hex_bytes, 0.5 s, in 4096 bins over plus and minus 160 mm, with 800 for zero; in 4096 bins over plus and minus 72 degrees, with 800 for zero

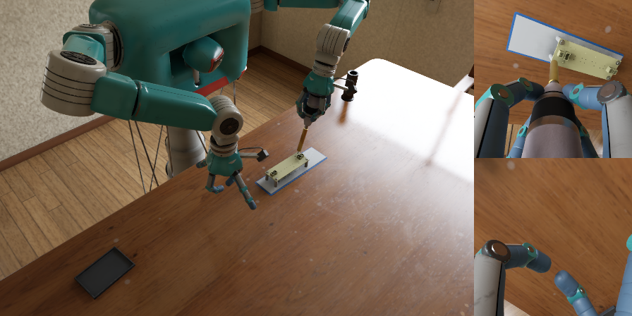R -26 697 657, 0 100 1, -72 1 -70, 10, tips 0 -12 111, 95 0 110, 0 12 111, -94 0 110. L 209 656 902, -17 98 -14, 30 -9 -95, 26, tips 0 21 121, 20 0 122, 0 -19 122, -19 0 122. Base. Camera 816, 0 67 74, 100 -1 0

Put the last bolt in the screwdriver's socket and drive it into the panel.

800800800800800800EAE8008008008008008008008008008008008007328728158768D37FCE8A8008008008008008007F3801800800800800800800800
